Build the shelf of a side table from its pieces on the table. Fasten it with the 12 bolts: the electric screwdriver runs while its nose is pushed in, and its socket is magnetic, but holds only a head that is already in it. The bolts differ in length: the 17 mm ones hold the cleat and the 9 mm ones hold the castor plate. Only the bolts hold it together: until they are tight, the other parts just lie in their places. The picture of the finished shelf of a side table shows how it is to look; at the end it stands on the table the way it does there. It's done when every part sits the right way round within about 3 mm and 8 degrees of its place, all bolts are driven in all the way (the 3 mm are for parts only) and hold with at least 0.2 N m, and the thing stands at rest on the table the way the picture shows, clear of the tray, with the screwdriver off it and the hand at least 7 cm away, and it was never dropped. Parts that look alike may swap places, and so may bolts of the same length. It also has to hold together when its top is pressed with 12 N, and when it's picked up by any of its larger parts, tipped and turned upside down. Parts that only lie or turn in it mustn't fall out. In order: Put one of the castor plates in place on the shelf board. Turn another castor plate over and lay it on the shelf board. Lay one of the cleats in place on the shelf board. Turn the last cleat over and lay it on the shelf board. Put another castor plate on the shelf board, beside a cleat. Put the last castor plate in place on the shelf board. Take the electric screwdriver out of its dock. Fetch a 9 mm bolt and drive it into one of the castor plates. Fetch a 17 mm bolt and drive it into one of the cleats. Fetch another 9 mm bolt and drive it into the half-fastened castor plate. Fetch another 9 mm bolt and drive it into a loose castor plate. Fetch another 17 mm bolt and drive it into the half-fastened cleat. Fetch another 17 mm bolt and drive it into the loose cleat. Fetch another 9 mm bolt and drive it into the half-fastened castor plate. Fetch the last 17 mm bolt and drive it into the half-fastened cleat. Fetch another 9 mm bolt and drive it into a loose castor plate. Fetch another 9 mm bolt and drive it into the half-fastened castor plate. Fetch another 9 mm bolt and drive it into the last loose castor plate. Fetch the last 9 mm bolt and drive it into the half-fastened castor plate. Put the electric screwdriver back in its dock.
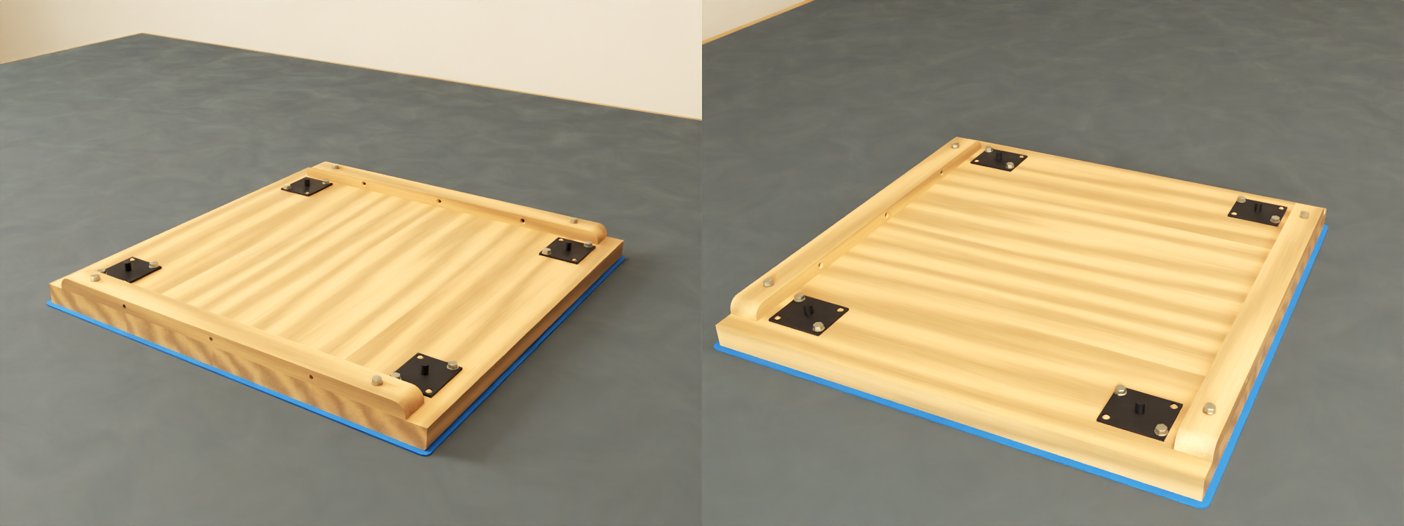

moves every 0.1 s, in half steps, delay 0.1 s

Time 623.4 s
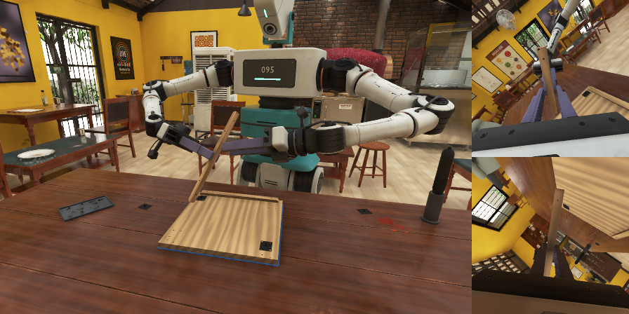C518 R480558423577522441543550575019e411519535 L492550427412521542547549573032e623524421

R488488510 L523496492
R491494506 L515496493
R496496503
hold
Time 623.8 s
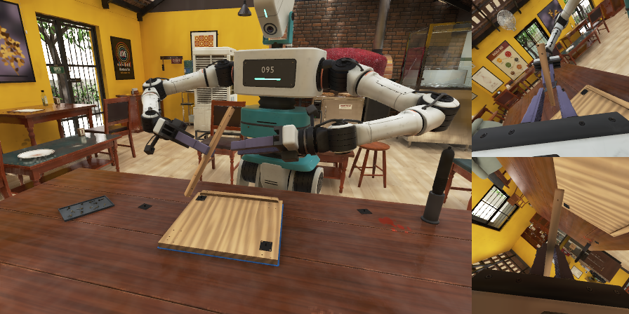C518 R476555426578522441543550575019e410517538 L497549425412521542547550573032e627522422

R500500500
hold
hold
B500500501
R504500497500498500500 L504500499 B499500507
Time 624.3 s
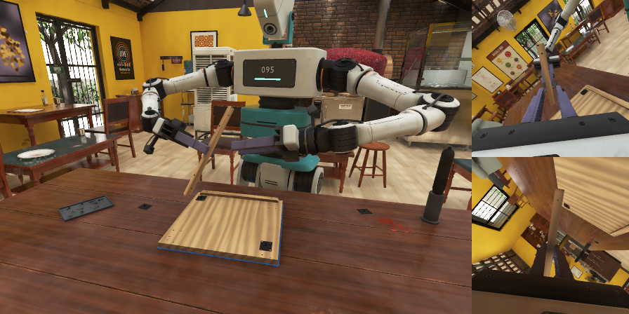C518 R476555426578522441543550575019e410517538 L497549424412521542547549573032e627522422

R515500491500496500500 L515500493500496500500 B496500520
R529500483500492500500 L530500488500492500500 B493500534
R539498479500490500500 L542500486500490502500 B491500547
R541498480500490502500 L542498486500490502500 B490499557
